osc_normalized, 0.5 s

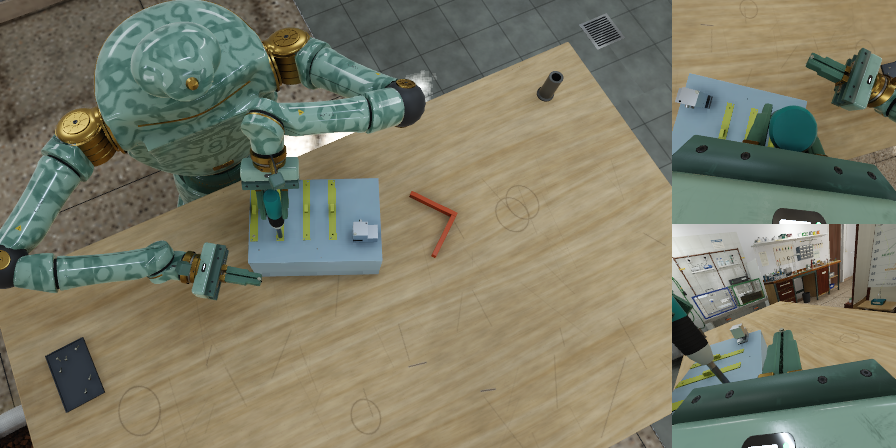R 551 -35 227, 58 82 -3, 82 -58 -1, 2. L 455 57 295, 49 -23 -84, -39 -92 1, 33. Base. Camera 864 8 1384, -29 13 -95, 43 90 0

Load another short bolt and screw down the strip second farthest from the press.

[0.000, 0.000, 0.000, 0.000, 0.000, 0.000, 1.00, 0.000, 0.000, 0.001, 0.000, 0.000, 0.000, 0.98, 0.000, 0.000, 0.000]
